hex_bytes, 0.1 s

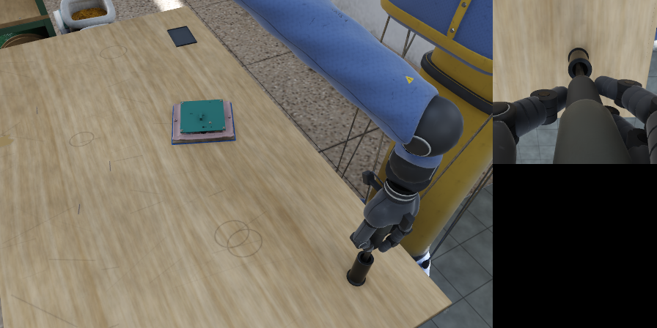R 286 740 430, 1 100 -1, 92 0 40, 14, tips 0 -16 176, 15 29 178, -15 13 176. Base. Camera 1696, 1 75 66, 100 -1 0

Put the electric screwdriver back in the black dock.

7FD80686A800800800FF6800800800800800800800800800800800800
